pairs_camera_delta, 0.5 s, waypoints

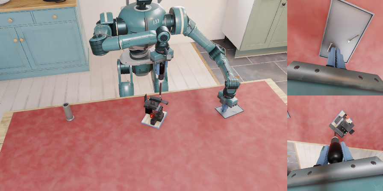R 92 -129 1205, 2 74 68, -87 35 -36, 34. L 487 86 1395, 3 73 68, 50 58 -64, 3. Base. Camera 1029, -1 -74 -68

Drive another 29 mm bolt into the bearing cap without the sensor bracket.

R: position x=+1 y=+6 z=+6 grip=-34 | L: position x=+0 y=+0 z=+0 rotation rx=-0.1 ry=+0.0 rz=+0.0 grip=+3
